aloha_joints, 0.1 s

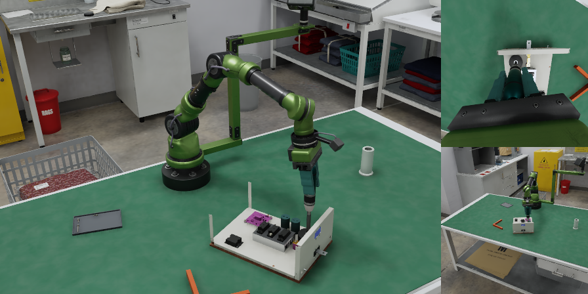R joints -20 35 -11 69 -13 82 130, 519 142 198, 13 10 -99, 58 -81 -1, 32. Camera 1417 -569 905, -79 40 -46, 47 88 -4
[-0.356, 0.607, -0.192, 1.199, -0.219, 1.431, 2.261, 0.34]

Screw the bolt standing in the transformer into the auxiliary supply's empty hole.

[-0.359, 0.603, -0.193, 1.205, -0.219, 1.425, 2.265, 0.00]
